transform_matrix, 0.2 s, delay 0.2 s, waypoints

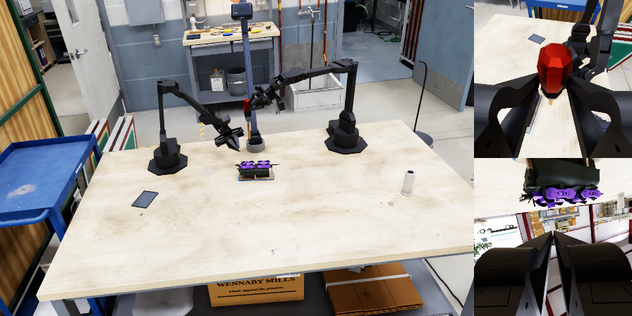R 212 -98 133, 87 40 -27, -39 91 12, 2. L 176 -32 319, 7 -82 -56, -100 -8 0, 30. Camera 1719 -132 1003, -85 1 -52, 7 99 -9
right matrix: -0.293 -0.385 0.875 0.212 0.002 0.915 0.404 -0.098 -0.956 0.120 -0.268 0.133; gripper: 0.002
left matrix: 0.047 -0.996 0.071 0.176 -0.560 -0.085 -0.824 -0.032 0.827 -0.001 -0.562 0.319; gripper: 0.030

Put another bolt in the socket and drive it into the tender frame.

right matrix: -0.168 -0.593 0.788 0.164 -0.105 0.805 0.584 -0.065 -0.980 0.015 -0.197 0.142; gripper: 0.000
left matrix: 0.051 -0.995 0.080 0.177 -0.559 -0.095 -0.823 -0.032 0.827 -0.003 -0.562 0.319; gripper: 0.021
